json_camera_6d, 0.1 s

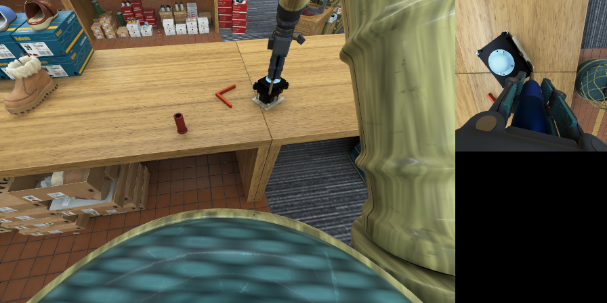R 198 -338 796, -2 57 82, -16 81 -57, 31. Base. Camera 656, 0 -59 -81
{"arm": {"position": [0.198, -0.338, 0.796], "rotation": [0.986, 0.146, -0.078, -0.164, 0.807, -0.567], "gripper": 0.031}, "base": [0.000, 0.000, 0.000]}

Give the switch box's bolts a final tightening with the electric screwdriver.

{"arm": {"position": [0.198, -0.334, 0.802], "rotation": [0.986, 0.144, -0.082, -0.165, 0.806, -0.569], "gripper": 0.000}, "base": [0.000, 0.000, 0.000]}
